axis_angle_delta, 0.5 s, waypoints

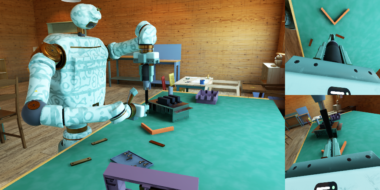R 499 -69 158, 16 97 -15, 99 -17 0, 4. L 500 -60 294, 0 1 -100, 99 -12 0, 37. Base. Camera 880 -937 445, -40 88 -23, 91 41 -1

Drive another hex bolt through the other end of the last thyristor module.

right position: 0.0 0.0 0.1; rotation: 0.90 -0.43 0.09 0.2; gripper: 0.0
left position: -0.2 0.0 -0.2; rotation: -0.03 0.00 -1.00 16.3; gripper: 2.7
base: 0.0 0.1 0.0
